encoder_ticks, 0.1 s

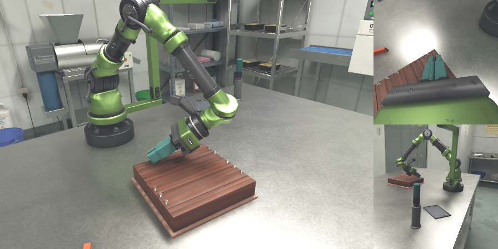R joints -5 44 18 100 -77 113 -52, 319 -11 74, -45 -70 -55, -85 53 0, 6. Camera 847 -312 432, -72 56 -41, 62 78 -2
1987,2551,2250,3186,1176,3338,1455,6

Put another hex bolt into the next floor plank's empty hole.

2038,2485,2283,3223,1211,3261,1451,0
